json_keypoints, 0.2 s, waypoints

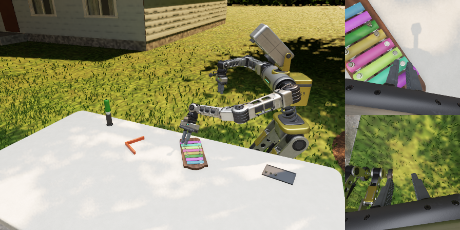R 348 -330 153, 1 0 -100, 31 -95 0, 40. L 620 230 39, 30 42 -86, 78 -63 -4, 16. Base. Camera 605 1526 835, 6 -90 -43, -100 -6 -2
{"right": {"points": [347.8, -330.0, 273.3, 339.3, -301.4, 153.3, 357.6, -358.5, 153.3]}, "left": {"points": [584.2, 180.3, 141.7, 633.7, 219.0, 37.8, 605.9, 241.6, 39.2]}, "base": [0.0, 0.0, 0.000]}

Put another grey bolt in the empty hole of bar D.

{"left": {"points": [584.2, 180.3, 148.0, 633.7, 219.0, 44.2, 605.9, 241.6, 45.5]}, "base": [0.0, -0.1, 0.000]}
